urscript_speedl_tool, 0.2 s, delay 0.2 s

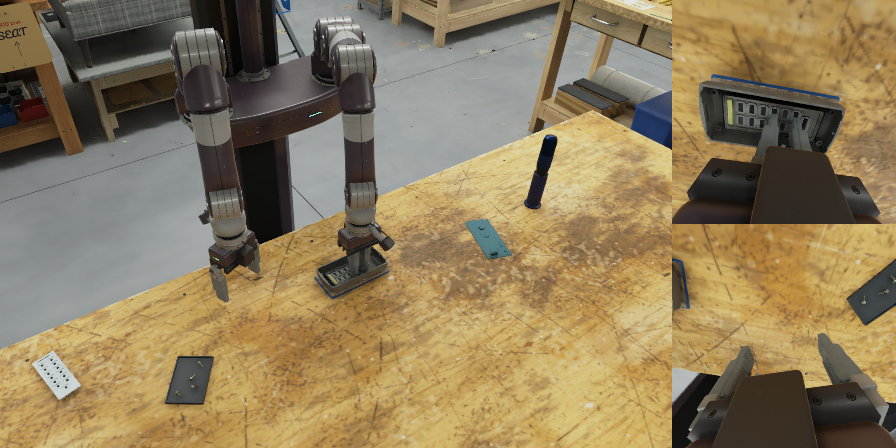R -219 895 862, 0 100 1, -56 1 -83, 92. L 52 979 993, 0 100 0, 85 0 53, 19. Base. Camera 1767, 0 65 76, 100 0 0

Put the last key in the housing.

speedl(in_tool([0.000, 0.000, 0.000, 0.00, 0.00, 0.00]), a=5) # right
rq_move(5) # right
speedl(in_tool([0.000, -0.003, -0.089, 0.00, 0.00, 0.00]), a=5) # left
rq_move(204) # left
set_base([0.000, 0.000, 0.00])
